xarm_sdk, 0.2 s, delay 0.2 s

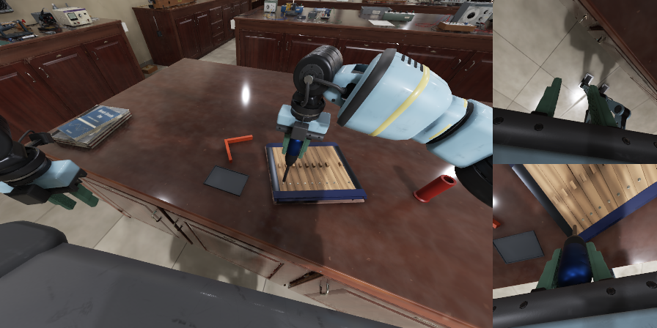R 546 -47 191, 0 0 -100, -16 -99 0, 35. L 300 440 161, 0 0 -100, 34 -94 -1, 40. Base. Head 12 50. Camera 200 16 519, 63 13 -76, 20 -98 0
right.set_servo_cartesian([545.6, -47.4, 191.4, -179.9, 0.2, -9.5])
right.set_gripper_position(269)
left.set_servo_cartesian([300.4, 440.0, 161.4, -179.7, 0.1, 20.0])
left.set_gripper_position(312)
base.move(0.0, 0.0, 0.0)
head.move(11.6, 49.6)

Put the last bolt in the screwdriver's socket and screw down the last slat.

right.set_servo_cartesian([544.0, -47.0, 188.0, -179.9, 0.2, -9.5])
right.set_gripper_position(192)
left.set_servo_cartesian([300.3, 439.9, 161.4, -179.7, 0.1, 20.0])
